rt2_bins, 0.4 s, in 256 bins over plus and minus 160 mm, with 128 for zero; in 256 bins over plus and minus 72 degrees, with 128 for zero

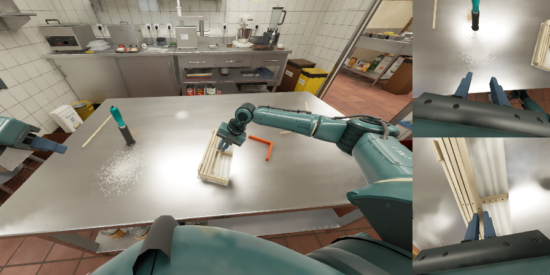R 512 -204 78, 17 29 -94, -49 -80 -34, 10. L 449 297 282, 39 -18 -91, -42 -91 0, 40. Base. Head -15 42. Camera 110 -22 536, 72 -19 -67, -26 -97 0

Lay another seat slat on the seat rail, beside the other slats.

0 129 129 124 128 128 128 255 128 128 128 128 128 128 162 128 128 128 128 128
